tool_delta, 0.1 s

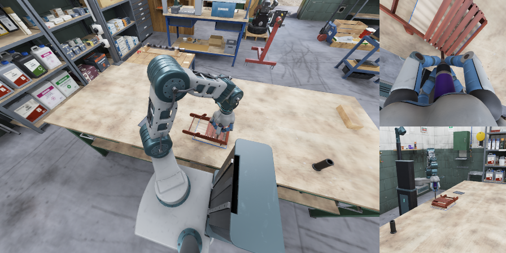R 175 601 420, 2 100 2, 89 -1 -46, 20, tips 0 -20 156, 20 0 156, 0 19 156, -20 0 155. Base. Head -75 54. Camera 778, 0 81 59, 100 0 0

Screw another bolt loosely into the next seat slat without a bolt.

R498499499500500500485t501520490i459503468m504461471r536504474 B500500500
